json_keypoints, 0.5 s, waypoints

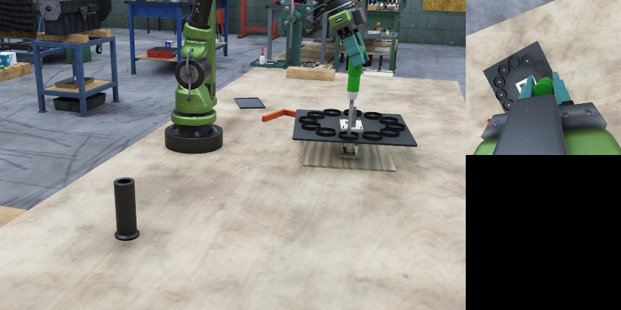R 458 -52 287, 44 -4 -90, -12 -99 -2, 37. Camera 563 -1418 504, -28 90 -33, 95 30 1
{"arm": {"points": [405.0, -47.1, 395.0, 461.6, -23.8, 287.9, 454.6, -80.1, 287.1]}}

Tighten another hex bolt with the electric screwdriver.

{"arm": {"points": [421.8, -35.6, 421.8, 477.8, -16.3, 314.9, 473.1, -62.6, 314.2]}}
